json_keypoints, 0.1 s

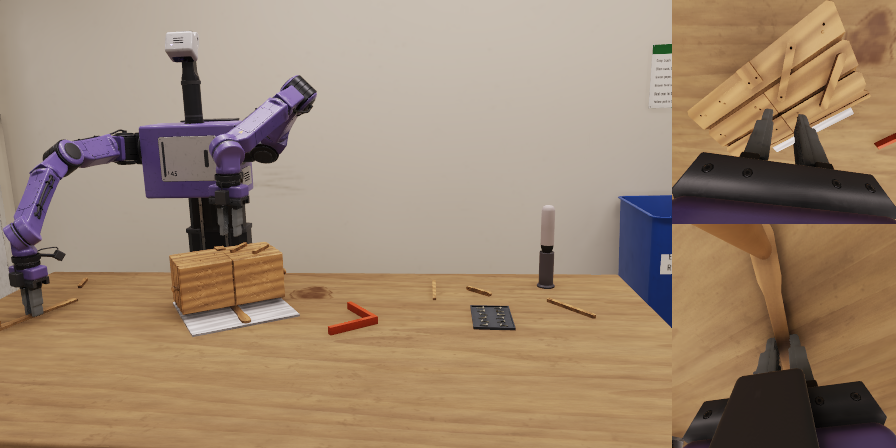R 647 -262 779, 0 0 -100, -34 -94 0, 17. L 530 258 966, -1 -3 -100, 21 98 -3, 30. Base. Camera 2069 773 1324, -97 -15 -21, -14 99 -4
{"right": {"points": [646.9, -261.5, 898.7, 653.6, -244.3, 778.7, 641.0, -279.0, 778.7]}, "left": {"points": [531.0, 262.0, 1085.9, 534.9, 282.4, 965.1, 524.5, 234.0, 966.8]}, "base": [0.0, 0.0, 0.000]}

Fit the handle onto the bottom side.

{"right": {"points": [637.3, -259.2, 929.4, 642.7, -241.9, 810.4, 636.1, -260.7, 809.0]}, "left": {"points": [516.4, 261.6, 1093.5, 517.4, 253.6, 971.2, 508.4, 206.7, 984.3]}, "base": [0.1, 0.0, 0.000]}
